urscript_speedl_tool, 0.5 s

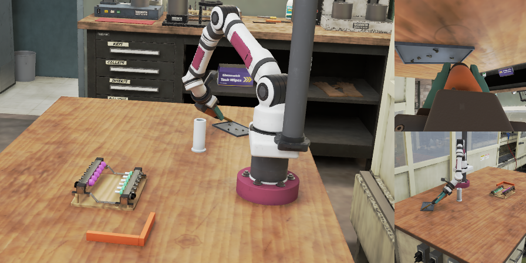R 97 595 1994, 37 65 66, -77 -18 61, 32. Camera 652, 1 31 95, 100 -5 0

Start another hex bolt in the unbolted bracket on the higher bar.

speedl(in_tool([-0.001, 0.002, 0.001, -0.29, 0.00, 1.03]), a=5)
rq_move(255)
